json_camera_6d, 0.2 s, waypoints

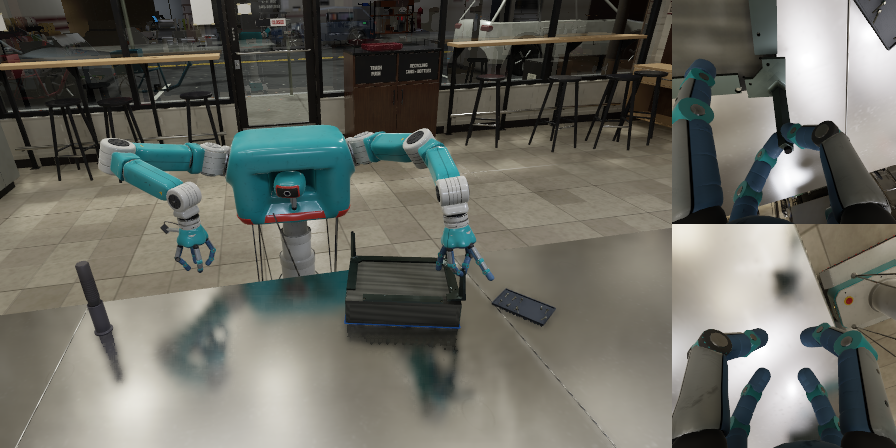R -404 118 1273, 3 90 44, 88 -23 41, 41, tips 0 -27 123, 28 0 123, 0 27 123, -27 0 123. L 323 123 1117, 18 95 24, 78 -29 56, 0, tips 0 5 121, 76 0 122, 0 -6 120, -83 0 119. Base. Camera 793, -3 -89 -45
{"right": {"position": [-0.404, 0.118, 1.273], "rotation": [-0.467, -0.379, 0.799, 0.884, -0.232, 0.406], "gripper": 0.041, "thumb": [0.000, -0.027, 0.123], "index": [0.028, 0.000, 0.123], "middle": [0.000, 0.027, 0.123], "ring": [-0.027, 0.000, 0.123]}, "left": {"position": [0.323, 0.123, 1.117], "rotation": [-0.604, -0.087, 0.793, 0.776, -0.291, 0.559], "gripper": 0.000, "thumb": [0.000, 0.005, 0.121], "index": [0.076, 0.000, 0.122], "middle": [0.000, -0.006, 0.120], "ring": [-0.083, 0.000, 0.119]}, "base": [0.000, 0.000, 0.000]}

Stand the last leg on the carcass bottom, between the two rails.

{"right": {"position": [-0.404, 0.118, 1.274], "rotation": [-0.467, -0.379, 0.799, 0.884, -0.232, 0.406], "gripper": 0.041, "thumb": [0.000, -0.027, 0.122], "index": [0.027, 0.000, 0.123], "middle": [0.000, 0.028, 0.123], "ring": [-0.027, 0.000, 0.123]}, "left": {"position": [0.324, 0.126, 1.117], "rotation": [-0.602, -0.121, 0.789, 0.787, -0.259, 0.560], "gripper": 0.000, "thumb": [0.000, -0.005, 0.114], "index": [0.075, 0.000, 0.122], "middle": [0.000, 0.012, 0.107], "ring": [-0.084, 0.000, 0.117]}, "base": [0.000, 0.000, 0.000]}
